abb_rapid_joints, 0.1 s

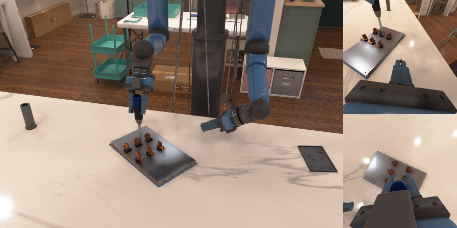R joints -6 -14 118 -2 -73 6, 459 -185 176, 51 2 -86, 0 -100 -2, 35. L joints 5 -2 76 56 -92 62, 379 59 90, -10 -85 -52, -97 20 -13, 3. Torso joints 785. Camera 1369 166 747, -83 -20 -52, -24 97 0
T_ROB_R: MoveAbsJ [-5.6,-13.9,117.6,-1.8,-72.9,5.8], vmax, fine, tool0;
T_ROB_R: g_MoveTo 35.0;
T_ROB_L: MoveAbsJ [5.5,-1.6,76.4,56.4,-92.4,61.6], vmax, fine, tool0;
T_ROB_L: g_MoveTo 2.6;
Set_torso [785.1];

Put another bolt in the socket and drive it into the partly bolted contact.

T_ROB_R: MoveAbsJ [-5.5,-13.7,117.5,-1.8,-73.1,5.7], vmax, fine, tool0;
T_ROB_R: g_MoveTo 0.4;
T_ROB_L: MoveAbsJ [-0.1,-3.3,76.0,63.9,-84.0,70.7], vmax, fine, tool0;
T_ROB_L: g_MoveTo 5.4;
